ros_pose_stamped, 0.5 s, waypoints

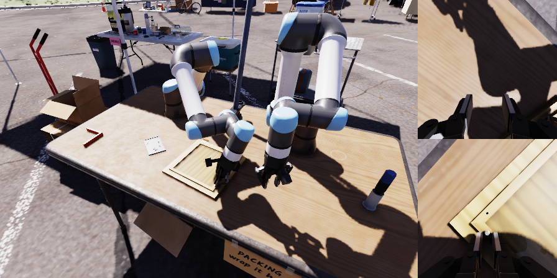R 534 144 49, 23 -28 -93, -78 -63 0, 14. L 532 360 151, 0 0 -100, 63 -78 0, 40. Camera 1122 430 773, -70 -39 -60, -47 88 -3
right_pose: {position: {x: 0.5337, y: 0.1436, z: 0.0490}, orientation: {x: 0.887, y: -0.424, z: 0.166, w: 0.079}}
right_gripper: {position: 0.0137}
left_pose: {position: {x: 0.5323, y: 0.3603, z: 0.1507}, orientation: {x: -0.943, y: -0.333, z: 0.000, w: 0.001}}
left_gripper: {position: 0.0400}

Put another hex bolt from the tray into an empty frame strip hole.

right_pose: {position: {x: 0.5301, y: 0.1336, z: 0.0759}, orientation: {x: 0.887, y: -0.423, z: 0.167, w: 0.079}}
right_gripper: {position: 0.0125}
left_pose: {position: {x: 0.5324, y: 0.3602, z: 0.1507}, orientation: {x: -0.944, y: -0.329, z: 0.000, w: 0.001}}
